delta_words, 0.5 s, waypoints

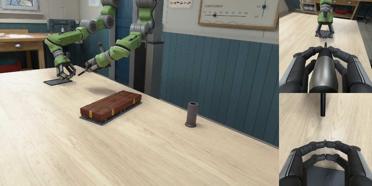R -406 382 1343, 46 83 -32, -54 -2 -84, 0, tips 18 -6 131, 18 7 131, -18 6 130, -18 -7 131. L -254 283 1245, -71 51 49, 57 0 82, 11, tips 19 13 144, 18 -14 145, -18 -12 144, -18 12 144. Base. Camera 423, 1 32 95, 100 -5 0

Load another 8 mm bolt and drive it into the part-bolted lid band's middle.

R right 6 down 14 away 2 cw 2 tipright 2t500503499i500497497m500497499r500503499 L away 2 tipaway 0 close 11t497482491i508526487m508523488r508476487 B500500500
